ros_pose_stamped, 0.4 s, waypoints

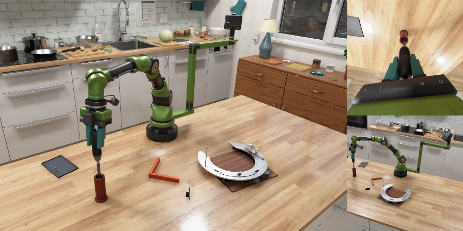R 279 -481 246, 8 -13 -99, 87 50 0, 31. Camera 1101 -796 747, -71 56 -42, 61 79 3
pose: {position: {x: 0.2792, y: -0.4809, z: 0.2456}, orientation: {x: 0.498, y: 0.864, z: -0.038, w: 0.067}}
gripper: {position: 0.0309}

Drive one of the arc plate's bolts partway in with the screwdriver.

pose: {position: {x: 0.3024, y: -0.4302, z: 0.2822}, orientation: {x: 0.518, y: 0.852, z: -0.040, w: 0.066}}
gripper: {position: 0.0000}
